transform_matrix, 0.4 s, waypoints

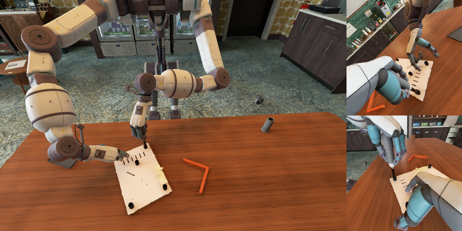R 648 -237 808, -52 4 -85, 27 96 -12, 60, tips 21 3 153, 22 113 155, 9 54 93. L 594 -95 894, -3 8 -100, -96 27 5, 18, tips 21 -38 152, 34 -80 154, 9 -74 155. Base. Camera 1112 38 1487, -73 3 -68, 5 100 -2
right matrix: -0.812 0.271 -0.518 0.648 0.293 0.955 0.041 -0.237 0.506 -0.118 -0.855 0.808; gripper: 0.060; thumb: 0.021 0.003 0.153; index: 0.022 0.113 0.155; middle: 0.009 0.054 0.093
left matrix: -0.272 -0.962 -0.031 0.594 -0.960 0.269 0.080 -0.095 -0.068 0.051 -0.996 0.894; gripper: 0.018; thumb: 0.021 -0.038 0.152; index: 0.034 -0.080 0.154; middle: 0.009 -0.074 0.155
base: 0.000 0.000 0.000

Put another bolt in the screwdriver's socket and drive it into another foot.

right matrix: -0.812 0.271 -0.517 0.647 0.292 0.955 0.041 -0.237 0.505 -0.118 -0.855 0.809; gripper: 0.061; index: 0.021 0.114 0.155; middle: 0.009 0.054 0.092
left matrix: -0.272 -0.962 -0.030 0.594 -0.960 0.269 0.079 -0.095 -0.068 0.050 -0.996 0.891; gripper: 0.003; thumb: 0.028 -0.070 0.139; index: 0.030 -0.057 0.145; middle: 0.009 -0.068 0.152
